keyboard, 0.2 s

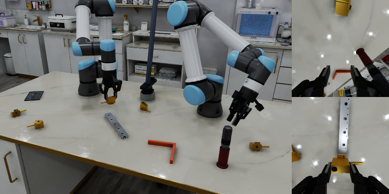R -188 533 1260, 1 100 -5, -88 -1 -48, 42. L 395 530 993, -44 88 -17, 8 -15 -99, 51. Camera 674, 0 39 92, 100 -1 0

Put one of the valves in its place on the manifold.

R> a13 f11 w4 i1 e1 x10 L> d44 s1 k4 e1 l6
